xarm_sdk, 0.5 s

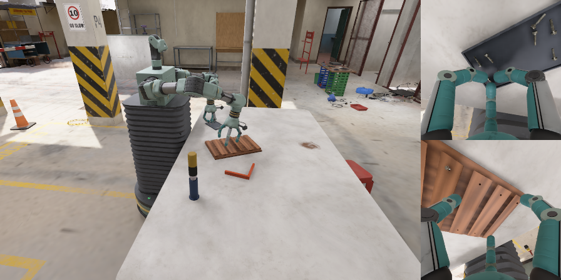R 521 -265 90, -20 -9 -98, -88 -43 22, 110, tips 0 -63 147, 54 31 147, -54 31 147. L 357 162 17, 0 0 -100, 72 -69 0, 12, tips 0 14 133, 12 -7 133, -12 -7 133. Base. Camera 585 -1430 702, -13 88 -47, 99 14 0
right.set_servo_cartesian([521.3, -264.6, 90.1, 167.3, 0.3, -63.9])
right.set_gripper_position(657)
right.move_thumb(0.0, -63.0, 146.7)
right.move_index(54.4, 31.4, 147.1)
right.move_middle(-54.4, 31.4, 146.8)
left.set_servo_cartesian([357.0, 162.1, 17.1, -180.0, 0.1, 46.4])
left.set_gripper_position(73)
left.move_thumb(0.0, 14.0, 132.8)
left.move_index(12.1, -7.4, 132.8)
left.move_middle(-12.3, -6.8, 132.6)
base.move(0.0, 0.0, 0.0)

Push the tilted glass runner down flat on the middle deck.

right.set_servo_cartesian([520.9, -268.4, 79.0, 167.2, 0.0, -63.9])
right.set_gripper_position(661)
right.move_thumb(0.0, -63.1, 146.9)
right.move_index(54.7, 31.5, 147.0)
right.move_middle(-54.8, 31.5, 146.8)
left.move_thumb(0.0, 14.2, 133.0)
left.move_index(12.4, -7.6, 132.1)
left.move_middle(-12.2, -6.6, 132.7)
base.move(0.0, -0.1, 0.0)
